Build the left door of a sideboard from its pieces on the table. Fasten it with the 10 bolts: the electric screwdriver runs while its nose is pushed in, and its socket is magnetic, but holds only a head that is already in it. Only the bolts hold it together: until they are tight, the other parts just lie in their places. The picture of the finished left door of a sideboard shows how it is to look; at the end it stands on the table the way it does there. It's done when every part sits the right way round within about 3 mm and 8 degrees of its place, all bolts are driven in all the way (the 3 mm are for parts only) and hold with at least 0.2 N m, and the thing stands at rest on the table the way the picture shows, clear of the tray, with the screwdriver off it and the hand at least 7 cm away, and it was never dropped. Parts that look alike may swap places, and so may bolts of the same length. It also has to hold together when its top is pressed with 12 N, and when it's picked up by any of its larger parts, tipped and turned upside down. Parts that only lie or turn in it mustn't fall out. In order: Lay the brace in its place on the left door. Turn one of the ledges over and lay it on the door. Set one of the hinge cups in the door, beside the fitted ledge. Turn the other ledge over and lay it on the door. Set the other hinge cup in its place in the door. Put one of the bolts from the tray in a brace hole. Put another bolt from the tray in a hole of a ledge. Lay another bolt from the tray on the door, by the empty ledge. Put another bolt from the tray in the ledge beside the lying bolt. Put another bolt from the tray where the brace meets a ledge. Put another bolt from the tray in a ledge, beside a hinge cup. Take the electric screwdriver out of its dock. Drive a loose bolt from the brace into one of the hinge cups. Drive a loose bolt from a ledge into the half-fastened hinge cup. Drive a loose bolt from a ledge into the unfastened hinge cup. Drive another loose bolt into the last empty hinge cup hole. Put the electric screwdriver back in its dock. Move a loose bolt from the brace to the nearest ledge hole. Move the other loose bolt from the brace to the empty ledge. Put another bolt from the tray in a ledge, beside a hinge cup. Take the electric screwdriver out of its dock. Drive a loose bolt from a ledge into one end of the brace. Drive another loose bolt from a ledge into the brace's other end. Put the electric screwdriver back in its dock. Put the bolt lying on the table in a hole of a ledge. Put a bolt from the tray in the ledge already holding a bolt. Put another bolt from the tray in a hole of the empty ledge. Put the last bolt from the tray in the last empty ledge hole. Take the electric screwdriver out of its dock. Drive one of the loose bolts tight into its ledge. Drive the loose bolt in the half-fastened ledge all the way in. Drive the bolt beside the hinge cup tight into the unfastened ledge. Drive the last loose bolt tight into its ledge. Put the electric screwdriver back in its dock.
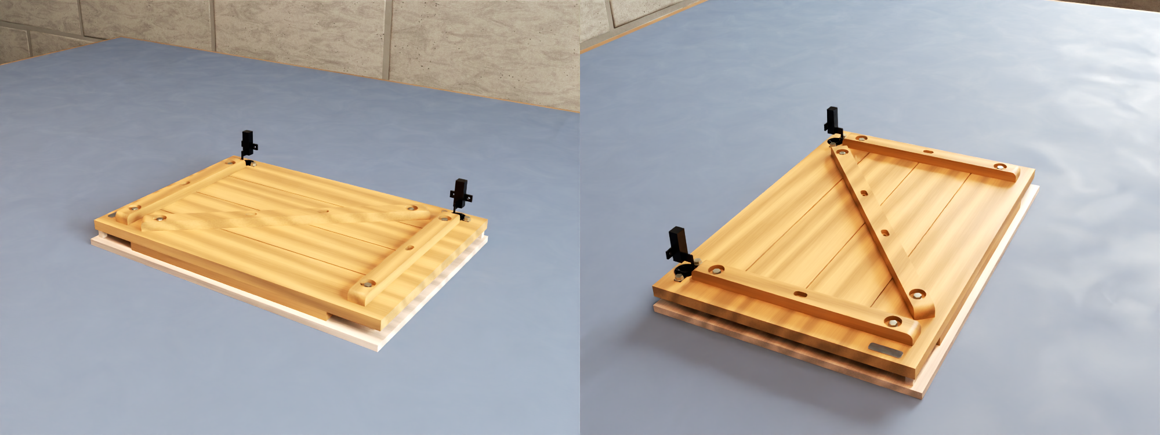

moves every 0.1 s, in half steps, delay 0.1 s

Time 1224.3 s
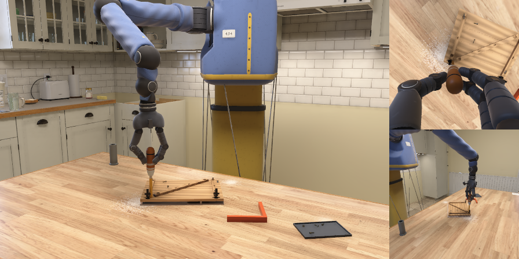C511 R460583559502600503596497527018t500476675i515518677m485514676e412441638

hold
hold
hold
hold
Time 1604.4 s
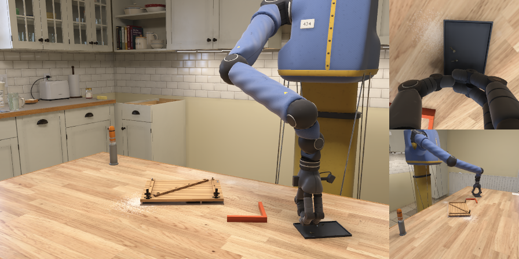C511 R589622511500600500508500400000t500490658i515505659m485508660e541503602

hold
hold
hold
hold
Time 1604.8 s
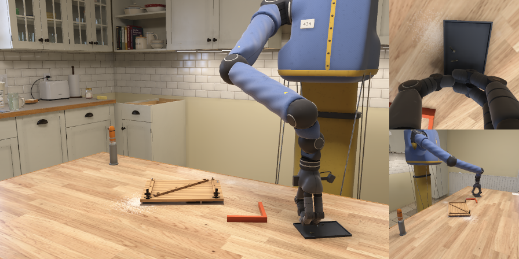C511 R589622511500600500508500400000t500490659i515505660m485508660e541503602

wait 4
R498490505
R494478510
R485474514500492500500
R477482520500480500500
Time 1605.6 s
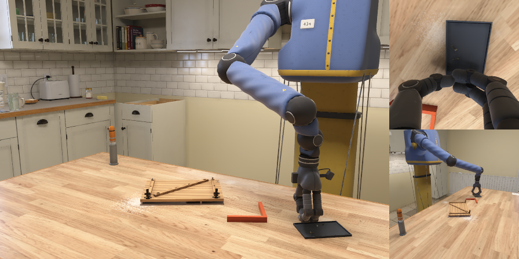C511 R588619512500600500509500400000t500490659i515505660m485508660e539502603

R475490521502464499500
R477492520502448499500
R475490521500438500500
R471490528500434500500
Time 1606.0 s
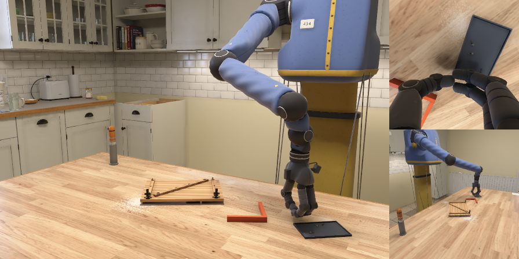C511 R582617517500600500540500408000t500490659i515505660m485508660e532499606

R468492531502434499500e461470510
R468492534502434499500
R462492532500434500500
R460492533500434500500
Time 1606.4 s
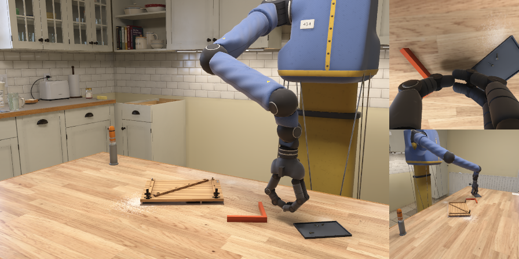C511 R574615524500600500580500440000t500490659i515505660m485508660e522493609

R460492533502434499500
R459494535502434499500e463466516
R459492535500434500500
R459490535500434500500
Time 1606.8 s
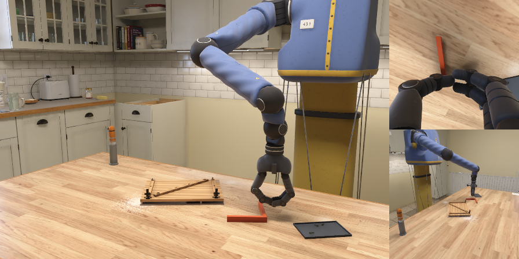C511 R564614531500600500599500487000t500490659i515505660m485508660e513486613

R461490535500436500500
R464490536502434499500
R464492536502434499500
R463494534500434500500e472464516
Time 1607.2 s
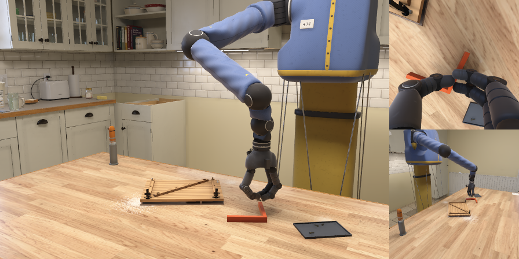C511 R556613538500600500593499537000t500490659i515505660m485508660e504478618

R459494535500434500500
R459490535500434500500
R459492534500436500500
R460490533502434499500
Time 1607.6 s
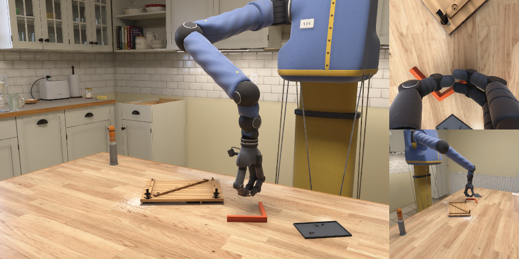C511 R548612545500600500568500573000t500490659i515505660m485508660e497470623

R460490533503434501500e478460513
R462490532500434500500
R463490534500434500500
R462492536500436500500
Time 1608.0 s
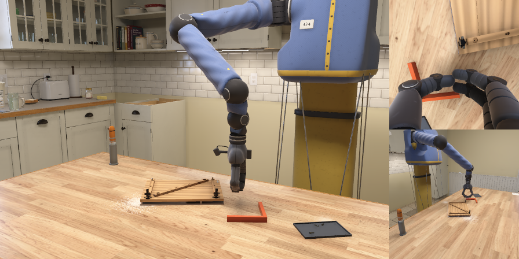C511 R538611553500600501517499598000t500490659i515505660m485508660e491462627

R462494536500436500500e482464518
R462492536500434500500e477482529
R464490531500434500500m500499500e476496536
R469496533502434499500e480498532
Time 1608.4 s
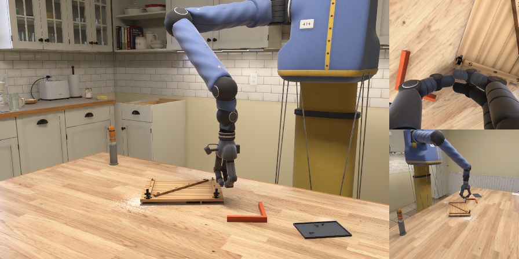C511 R529609561500600500467500595000t500490659i515505660m485508660e486454633

R473494522500438500500e484504530
R478500520500442500500
R482502518500456500500t500501499m500498499e491502518
R484500517500472500500e490508520
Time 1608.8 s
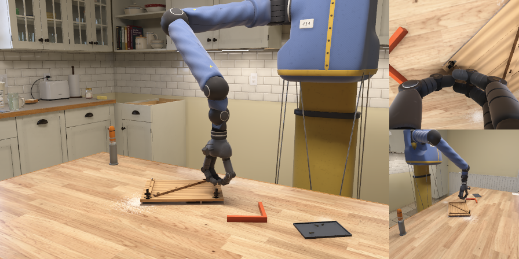C511 R523609566500600500432500573000t500490659i515505660m485508661e482454639

R484504517500486500500e490518525
R484508512e492524524
R488516508
R498524505
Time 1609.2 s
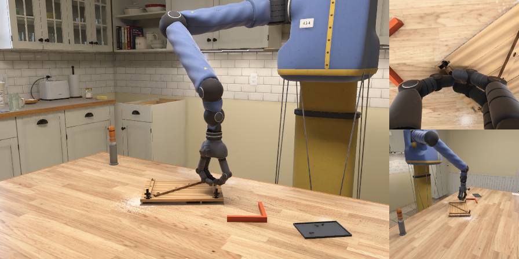C511 R519611569500600500423500563000t500490658i515505660m485508661e480456644

R503520501499500503500
hold
R503498501
R504496503500500500500
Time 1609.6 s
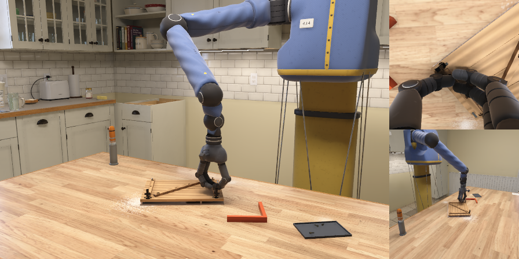C511 R519615569499600500423500563000t500490658i515505660m485508661e481459644

hold
hold
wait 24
R502498499
R502506499
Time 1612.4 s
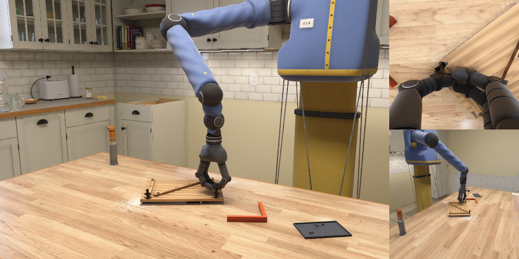C511 R519615569500600500423500563000t500490658i515505660m485508661e480459644

R504510498
R504506500
hold
hold
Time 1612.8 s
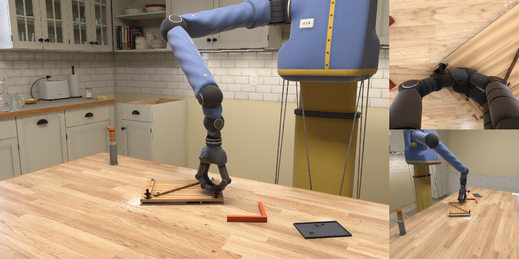C511 R519617569500600500423500563000t500490658i515505660m485508661e481460643

hold
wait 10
Rt500501500m500499500
Rt500499500i500501500m500501500
Rt500497500i500503500m500503500
